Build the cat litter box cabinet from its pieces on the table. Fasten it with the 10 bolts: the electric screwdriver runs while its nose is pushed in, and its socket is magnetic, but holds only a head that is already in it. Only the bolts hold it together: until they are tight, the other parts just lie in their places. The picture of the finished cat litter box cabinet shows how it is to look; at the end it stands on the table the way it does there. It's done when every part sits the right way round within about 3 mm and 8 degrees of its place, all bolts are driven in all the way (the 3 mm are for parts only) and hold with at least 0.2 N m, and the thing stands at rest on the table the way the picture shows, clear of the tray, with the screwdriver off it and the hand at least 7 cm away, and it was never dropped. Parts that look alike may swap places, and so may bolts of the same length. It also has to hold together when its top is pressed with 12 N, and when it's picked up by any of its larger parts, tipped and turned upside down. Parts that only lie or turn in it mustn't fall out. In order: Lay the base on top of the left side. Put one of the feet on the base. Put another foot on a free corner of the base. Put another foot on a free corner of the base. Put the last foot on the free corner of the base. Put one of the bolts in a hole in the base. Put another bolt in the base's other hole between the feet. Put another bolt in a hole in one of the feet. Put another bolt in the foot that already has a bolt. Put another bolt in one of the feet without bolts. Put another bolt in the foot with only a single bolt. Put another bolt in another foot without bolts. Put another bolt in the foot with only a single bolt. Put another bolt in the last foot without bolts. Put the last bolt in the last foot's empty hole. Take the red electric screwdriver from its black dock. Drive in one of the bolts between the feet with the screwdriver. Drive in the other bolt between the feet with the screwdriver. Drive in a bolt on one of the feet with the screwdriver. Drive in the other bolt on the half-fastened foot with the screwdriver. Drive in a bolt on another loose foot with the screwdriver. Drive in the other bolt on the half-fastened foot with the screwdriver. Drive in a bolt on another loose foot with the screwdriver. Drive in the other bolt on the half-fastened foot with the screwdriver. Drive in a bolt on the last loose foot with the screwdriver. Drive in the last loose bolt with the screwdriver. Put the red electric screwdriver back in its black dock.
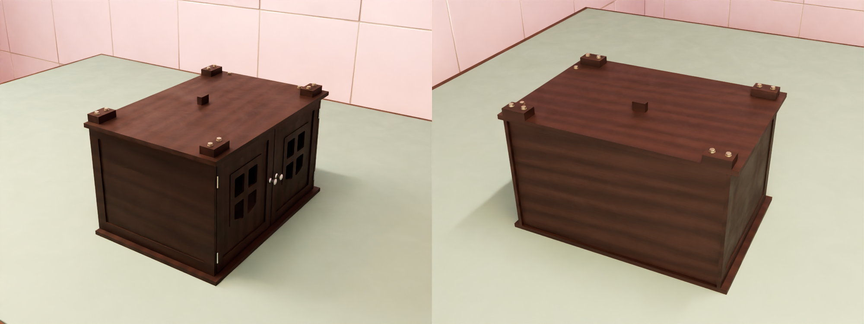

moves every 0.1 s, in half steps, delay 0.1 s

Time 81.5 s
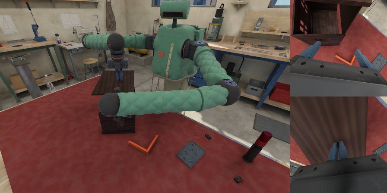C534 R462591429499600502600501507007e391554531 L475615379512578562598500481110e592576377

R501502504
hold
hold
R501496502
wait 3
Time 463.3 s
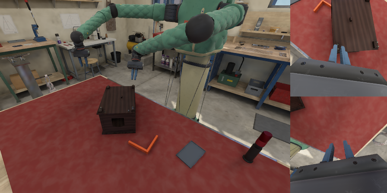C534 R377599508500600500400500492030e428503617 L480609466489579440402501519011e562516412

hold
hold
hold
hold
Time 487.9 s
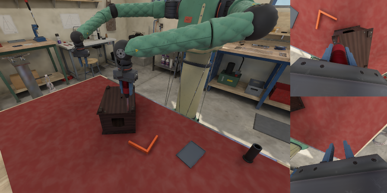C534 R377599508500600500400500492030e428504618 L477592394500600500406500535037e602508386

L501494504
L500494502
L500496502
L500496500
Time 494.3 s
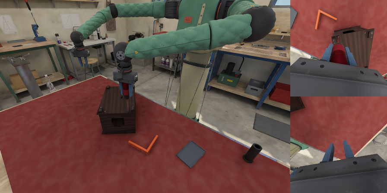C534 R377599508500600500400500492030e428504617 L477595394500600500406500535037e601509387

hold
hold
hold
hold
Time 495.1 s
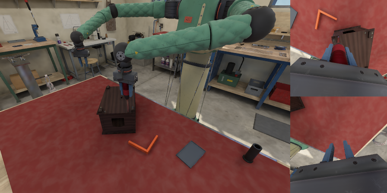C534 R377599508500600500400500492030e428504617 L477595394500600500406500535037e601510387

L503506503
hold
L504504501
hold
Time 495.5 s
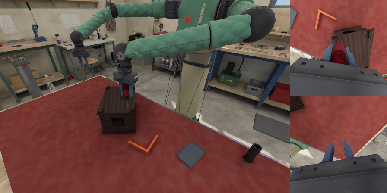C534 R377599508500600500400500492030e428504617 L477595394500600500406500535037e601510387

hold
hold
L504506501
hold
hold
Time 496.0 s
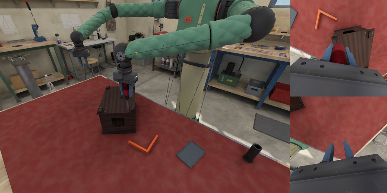C534 R377599508500600500400500492030e428504617 L477595394500600500406500535037e601510387

hold
hold
hold
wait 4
L504498501
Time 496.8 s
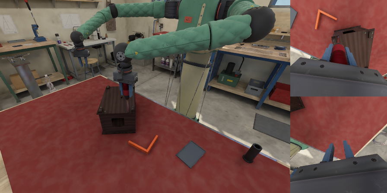C534 R377599508500600500400500492030e428504617 L477595394500600500406500535037e601510387

L504486501
L504472501
L504456501
L494446501
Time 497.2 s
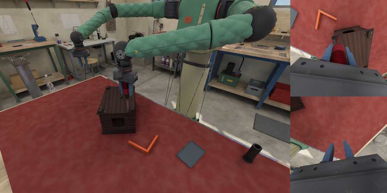C534 R376600507500600500400500492030e428504617 L477592394500600500406500535037e602509386

L474458498
L446474493e422502535
Re496508474 L424490490
L413496487e390518556
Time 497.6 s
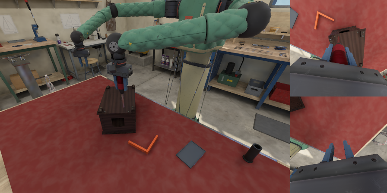C534 R377599508500600500400500492030e428503618 L469585393500600501406500535037e596506388

L413502487498500500500
L417490486
L431494489
L450502492
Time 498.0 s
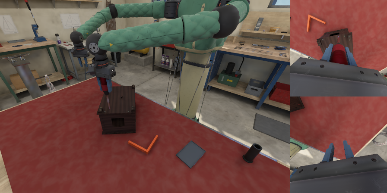C534 R376600507500600500400500492030e428504618 L450586390501600500406501535037e578508399

L470512495
L486516497
hold
L502498499
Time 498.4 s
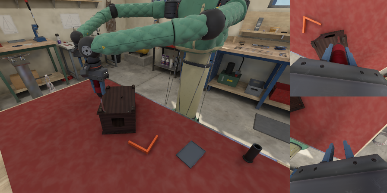C534 R377599508500600500400500492030e428504618 L443589389501600500406501535037e569511405

hold
hold
hold
hold
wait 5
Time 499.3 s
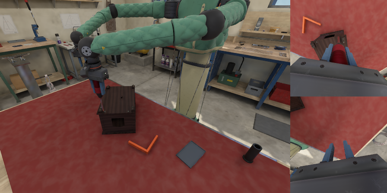C534 R377599508500600500400500492030e428504618 L443589389501600500406501535037e569511406

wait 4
L504498507
L506502516
L508506516e474514521
L508506510
L505504505
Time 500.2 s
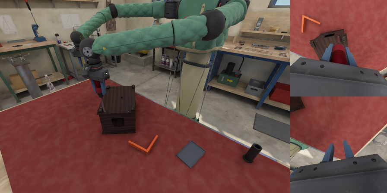C534 R377600508500600500400500492030e428504618 L444591392501600500406501535037e570512405

L503502503
L504500501
L506498501
L504496501
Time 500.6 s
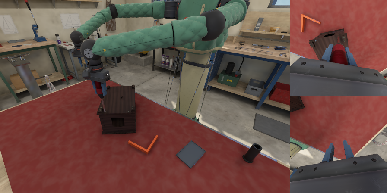C534 R377599508500600500400500492030e428504618 L444592392501600500406501535037e570512405

L500494498
L499494498
L502494499
hold
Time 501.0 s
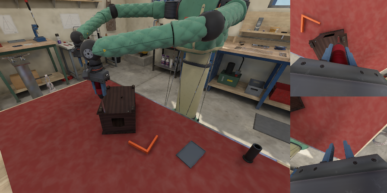C534 R377599508500600500400500492030e428504618 L444592392501600500406501535037e569512406

L506494499
L506496501
L505496503
hold
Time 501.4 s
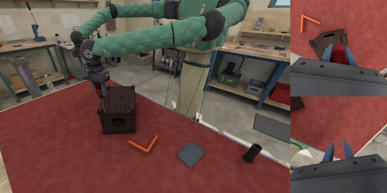C534 R377600508500600500400500492030e428504618 L444592392501600500406501535037e569513405

L503494505
L501494504
L500494502
hold
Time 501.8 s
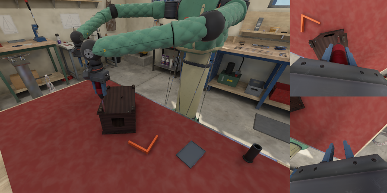C534 R377599508500600500400500492030e428504618 L444592392501600500406501535037e569512405

L502496499
hold
L506498499
hold
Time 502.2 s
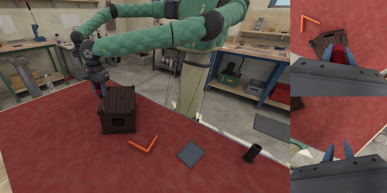C534 R377599508500600500400500492030e428504618 L443593392501600500406501535037e569513406

hold
hold
hold
L504496501500500502500
hold
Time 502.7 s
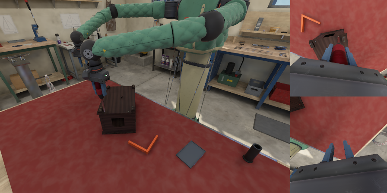C534 R377599508500600500400500492030e428504618 L444593392501600500406501535037e569513406

hold
L504498501
L504500501
L504502501
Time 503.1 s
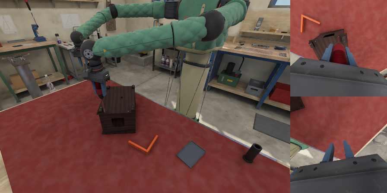C534 R377599508500600500400500492030e428504618 L444593392501600500406501535037e569513406

L504504501
hold
hold
L502502500
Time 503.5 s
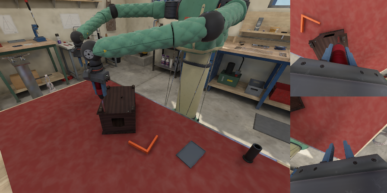C534 R377599508500600500400500492030e428504618 L444593392501600500406501535037e569513406

L502504500
L504504501
hold
hold
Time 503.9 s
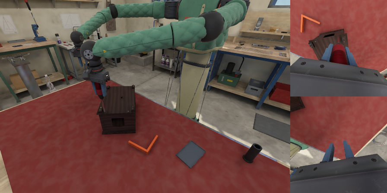C534 R377599508500600500400500492030e428504618 L444593392501600500406501535037e569513406

L504504501
hold
hold
hold
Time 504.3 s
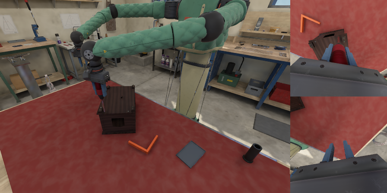C534 R377599508500600500400500492030e428504618 L444593392501600500406501535037e569513406

hold
L504504501
hold
hold
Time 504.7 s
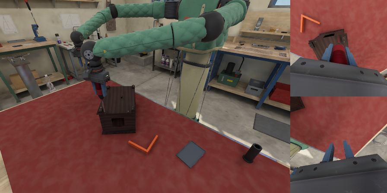C534 R377599508500600500400500492030e428504618 L444593392501600500406501535037e569513406

hold
hold
hold
hold
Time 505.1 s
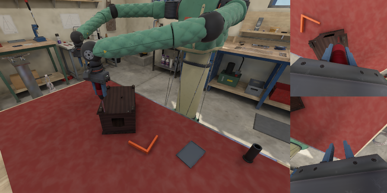C534 R377599508500600500400500492030e428504618 L444594392501600500406501535037e569514406

hold
L504504501
hold
hold
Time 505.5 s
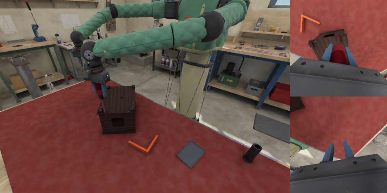C534 R377599508500600500400500492030e428504618 L444594392501600500406501535037e569514406

hold
L504504501
hold
hold
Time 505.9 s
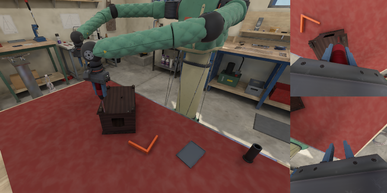C534 R377599508500600500400500492030e428504618 L444594392501600500406501535037e569514406

L504504501
hold
hold
L504504501
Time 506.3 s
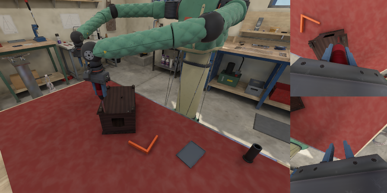C534 R377599508500600500400500492030e428504618 L444594392501600500406501535037e569514406

hold
hold
L504504501
hold
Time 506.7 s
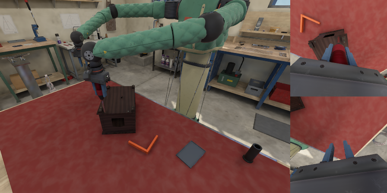C534 R377599508500600500400500492030e428504618 L444594392501600500406501535037e569514406

L504506501
hold
L504504501
hold
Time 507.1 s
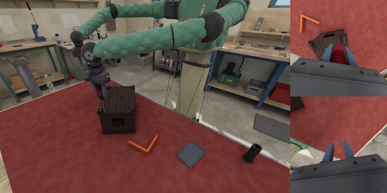C534 R377599508500600500400500492030e428504618 L444594392501600500406501535037e569514406

hold
hold
L504504501
hold
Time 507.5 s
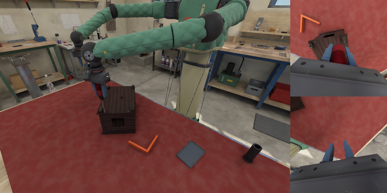C534 R377599508500600500400500492030e428504618 L444594392501600500406501535037e569514406

L504506501
hold
L504504501
hold
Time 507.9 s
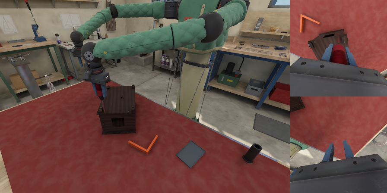C534 R377599508500600500400500492030e428504618 L444595392501600500406501535037e569514406

hold
hold
L504504501
L504506501
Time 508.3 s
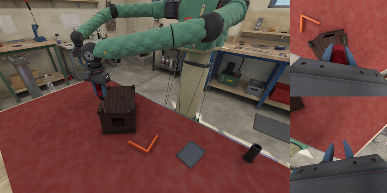C534 R377599508500600500400500492030e428504618 L444595392501600500406501535037e569514406

hold
L504504501
hold
hold
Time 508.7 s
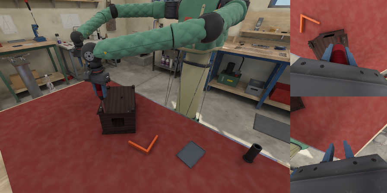C534 R377599508500600500400500492030e428504618 L444595392501600500406501535037e569514406

hold
L504506501
hold
L504504501
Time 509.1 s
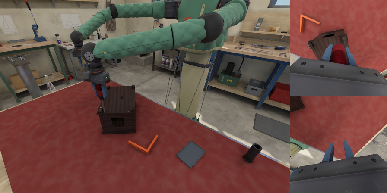C534 R377599508500600500400500492030e428504618 L444595392501600500406501535037e569514406

hold
hold
hold
L504506501
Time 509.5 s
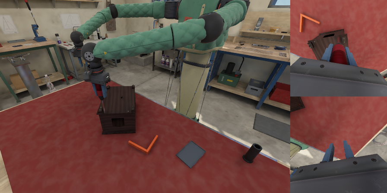C534 R377599508500600500400500492030e428504618 L444595392501600500406501534037e569515406

hold
hold
hold
hold
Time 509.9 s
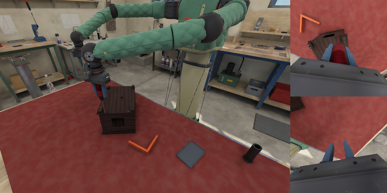C534 R377599508500600500400500492030e428504618 L444595392501600500406501535037e569515406

hold
hold
hold
hold
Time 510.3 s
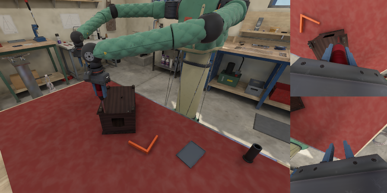C534 R377599508500600500400500492030e428504618 L444595392501600500406501535037e569515406

hold
hold
hold
hold
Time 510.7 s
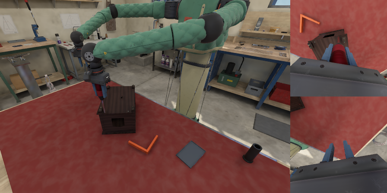C534 R377599508500600500400500492030e428504618 L444595392501600500406501535037e569515406

hold
hold
hold
hold
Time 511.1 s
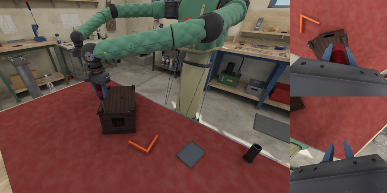C534 R377599508500600500400500492030e428504618 L444595392501600500406501535037e569515406

hold
hold
hold
hold
